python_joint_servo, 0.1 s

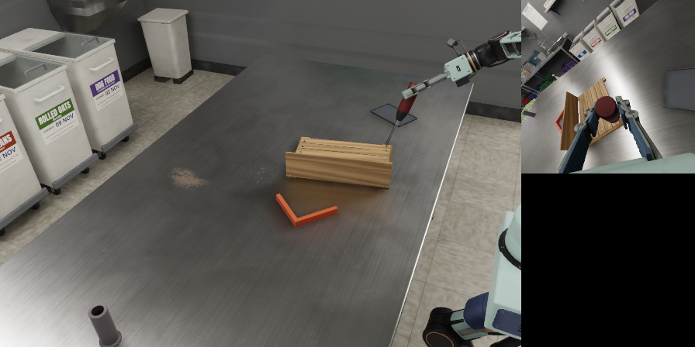R joints 91 64 33 57 30 69 -78, 412 -565 190, 80 26 -54, 5 -92 -38, 36. Torso joints 306. Base. Camera 194 787 859, 41 -69 -59, -88 -46 -6
arm.servo_j([1.592, 1.121, 0.581, 0.991, 0.523, 1.207, -1.367])
arm.gripper.move(0.036)
torso.move(0.306)
base.move(0.000, 0.000, 0.000)

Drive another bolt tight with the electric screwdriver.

arm.servo_j([1.593, 1.101, 0.582, 1.009, 0.523, 1.200, -1.364])
arm.gripper.move(0.000)
